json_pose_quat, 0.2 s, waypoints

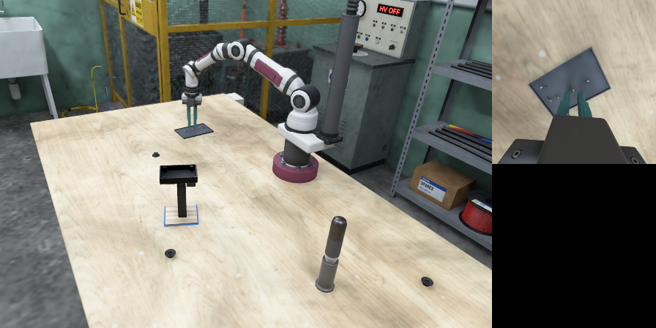R 197 -494 30, 1 -1 -100, 85 -52 1, 14. Camera 830 913 728, -48 -72 -50, -85 52 6
{"arm": {"position": [0.197, -0.494, 0.030], "rotation": [0.004, 0.873, 0.488, 0.001], "gripper": 0.014}}

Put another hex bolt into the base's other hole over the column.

{"arm": {"position": [0.197, -0.493, 0.029], "rotation": [0.005, 0.873, 0.488, 0.003]}}
